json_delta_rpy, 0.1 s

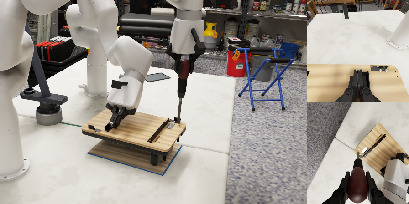R 526 -24 306, 0 1 -100, -83 -56 0, 34. L 334 -135 126, -10 -77 -63, -99 13 0, 2. Camera 670 -1010 610, -22 89 -40, 96 26 5

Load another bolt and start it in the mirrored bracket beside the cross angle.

{"right": {"grip": 0.00}, "left": {"grip": 0.00}}
